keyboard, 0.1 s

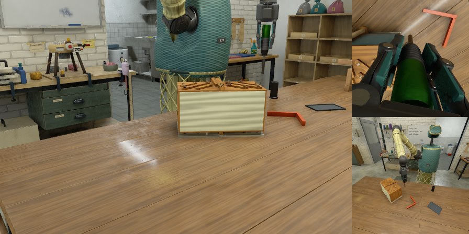R 349 74 1242, 0 100 1, 96 0 -29, 30. Base. Camera 387, 0 29 96, 100 1 0

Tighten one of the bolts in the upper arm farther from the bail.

> a6 r3 s14 e3 x29
